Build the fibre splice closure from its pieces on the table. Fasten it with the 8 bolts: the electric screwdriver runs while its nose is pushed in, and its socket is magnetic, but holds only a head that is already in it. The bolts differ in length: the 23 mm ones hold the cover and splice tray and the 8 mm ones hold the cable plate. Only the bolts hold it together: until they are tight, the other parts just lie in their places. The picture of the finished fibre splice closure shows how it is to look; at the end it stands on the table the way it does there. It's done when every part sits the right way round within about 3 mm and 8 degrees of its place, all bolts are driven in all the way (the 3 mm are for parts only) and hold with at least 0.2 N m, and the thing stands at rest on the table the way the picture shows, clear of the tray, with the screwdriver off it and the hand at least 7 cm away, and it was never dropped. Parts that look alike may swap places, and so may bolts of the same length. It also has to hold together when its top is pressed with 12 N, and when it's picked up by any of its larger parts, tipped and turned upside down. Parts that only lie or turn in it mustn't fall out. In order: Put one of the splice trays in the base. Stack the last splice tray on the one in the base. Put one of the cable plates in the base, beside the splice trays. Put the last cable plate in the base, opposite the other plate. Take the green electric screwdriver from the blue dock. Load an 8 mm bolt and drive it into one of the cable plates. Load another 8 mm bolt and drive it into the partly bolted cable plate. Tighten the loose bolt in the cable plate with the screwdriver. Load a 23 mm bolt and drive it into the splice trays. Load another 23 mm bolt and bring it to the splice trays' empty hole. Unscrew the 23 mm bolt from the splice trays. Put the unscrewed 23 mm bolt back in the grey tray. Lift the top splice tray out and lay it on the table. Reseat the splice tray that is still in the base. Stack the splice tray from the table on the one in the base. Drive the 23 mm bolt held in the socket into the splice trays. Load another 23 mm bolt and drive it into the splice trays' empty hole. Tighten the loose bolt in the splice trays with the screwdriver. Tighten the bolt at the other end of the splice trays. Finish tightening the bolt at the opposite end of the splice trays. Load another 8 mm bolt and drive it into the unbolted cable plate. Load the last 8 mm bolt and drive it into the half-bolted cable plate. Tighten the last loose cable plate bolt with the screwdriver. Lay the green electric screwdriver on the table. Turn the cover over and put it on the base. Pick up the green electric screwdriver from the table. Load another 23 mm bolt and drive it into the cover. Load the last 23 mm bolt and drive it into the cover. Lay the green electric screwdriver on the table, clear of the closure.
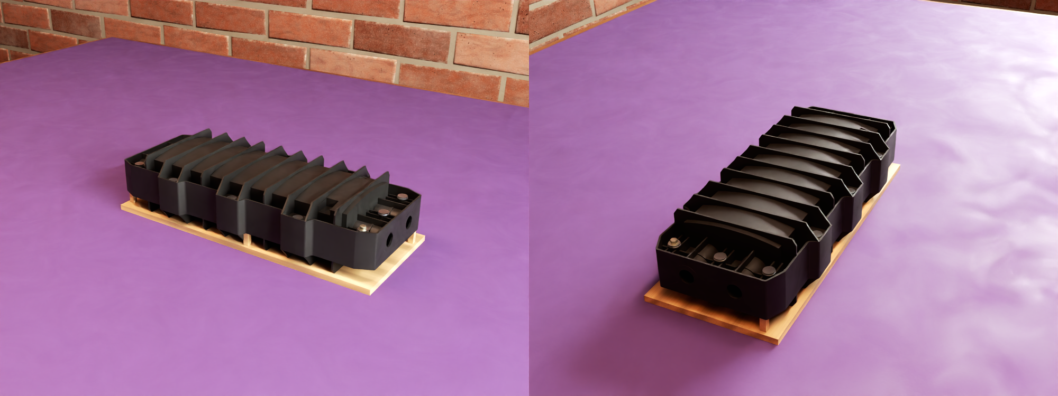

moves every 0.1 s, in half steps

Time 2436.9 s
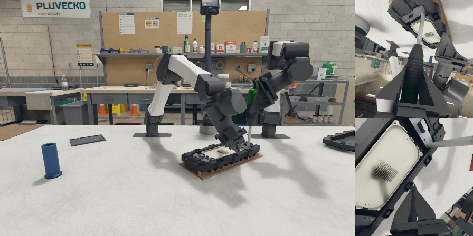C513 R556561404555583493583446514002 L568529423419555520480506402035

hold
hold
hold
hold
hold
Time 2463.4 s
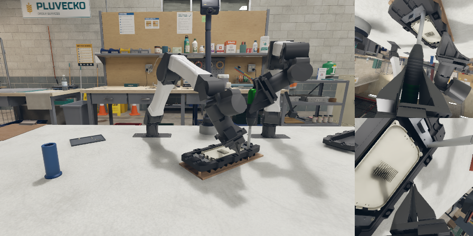C513 R556561404555583493583446514002 L568529423419555521478505403035

hold
hold
hold
hold
hold
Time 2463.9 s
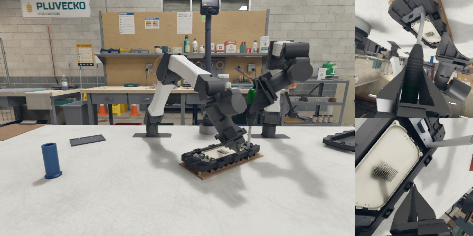C513 R556561404555583493583446514002 L568529423419555521478505403035

hold
hold
hold
hold
hold
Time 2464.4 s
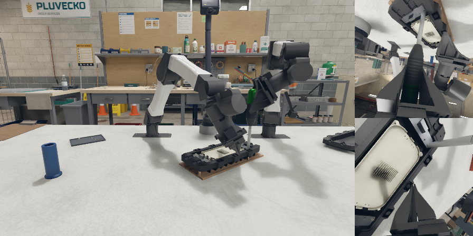C513 R556561404555583493583446514002 L568529423419555521478505403035

hold
hold
hold
hold
hold
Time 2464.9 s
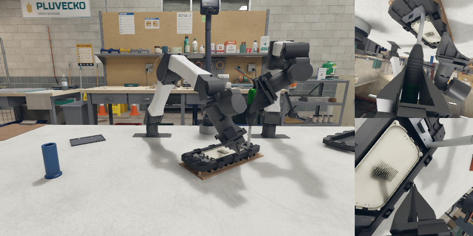C513 R556561404555583493583446514002 L568529423419555521478505403035

hold
hold
hold
hold
hold
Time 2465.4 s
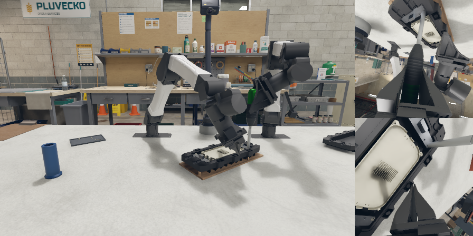C513 R556561404555583493583446514002 L568529423419555521478505403035

hold
hold
hold
hold
hold
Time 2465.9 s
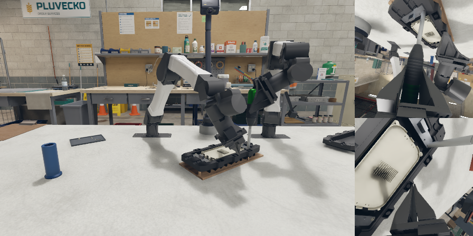C513 R556561404555583493583446514002 L568529423419555521478505403035

hold
hold
hold
hold
hold
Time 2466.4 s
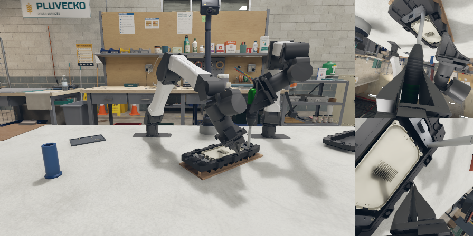C513 R556561404555583493583446514002 L568529423419555521478505403035

hold
hold
hold
hold
hold
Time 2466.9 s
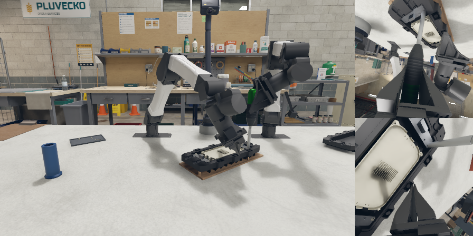C513 R556561404555583493583446514002 L568529423419555521478505403035

hold
hold
hold
hold
hold
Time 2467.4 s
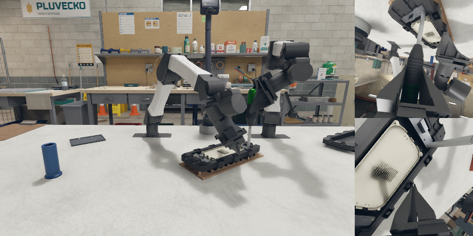C513 R556561404555583493583446514002 L568529423419555521478505403035

hold
hold
hold
hold
hold
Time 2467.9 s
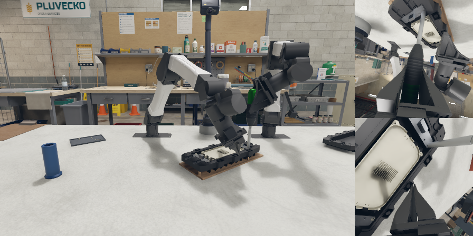C513 R556561404555583493583446514002 L568529423419555521478505403035

hold
hold
hold
hold
hold
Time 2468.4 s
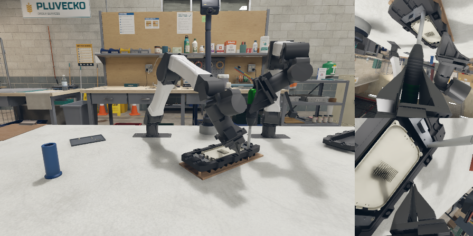C513 R556561404555583493583446514002 L568529423419555521478505403035

hold
hold
hold
hold
hold
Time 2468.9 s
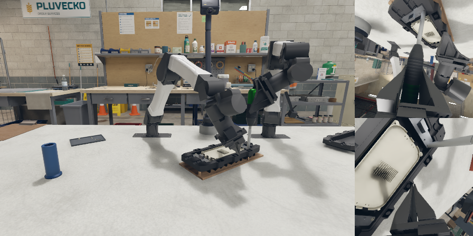C513 R556561404555583493583446514002 L568529423419555521478505403035

hold
hold
hold
hold
hold
